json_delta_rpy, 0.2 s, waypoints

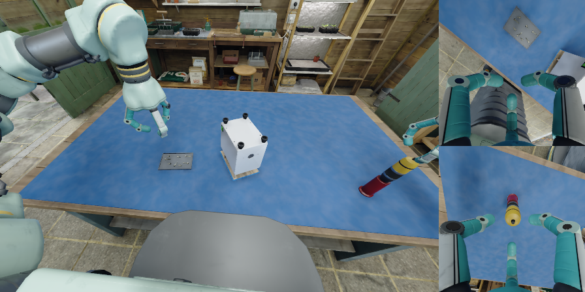R 439 -552 237, 0 0 -100, 27 96 -1, 65, tips 0 -41 143, 35 20 143, -35 20 143. L 421 212 280, 0 0 -100, 96 -27 0, 34, tips 0 25 132, 21 -12 133, -21 -12 132. Base. Head 5 47. Camera 105 6 568, 68 6 -73, 9 -100 0

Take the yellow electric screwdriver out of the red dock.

{"right": {"position": {"x": 1.5, "y": 1.3, "z": -33.3}, "rotation": {"roll": 0.9, "pitch": 2.0, "yaw": 0.0}, "grip": 0.41, "thumb": {"thumb_x": 0.0, "thumb_y": 4.4, "thumb_z": -4.6}, "index": {"index_x": -1.8, "index_y": -1.3, "index_z": -3.3}, "middle": {"middle_x": 1.7, "middle_y": -0.7, "middle_z": -3.3}}, "left": {"position": {"x": 0.2, "y": -0.1, "z": -0.1}, "thumb": {"thumb_x": 0.0, "thumb_y": 0.7, "thumb_z": -0.1}, "index": {"index_x": -0.4, "index_y": 0.4, "index_z": 0.2}, "middle": {"middle_x": -0.1, "middle_y": -0.2, "middle_z": 0.0}}}
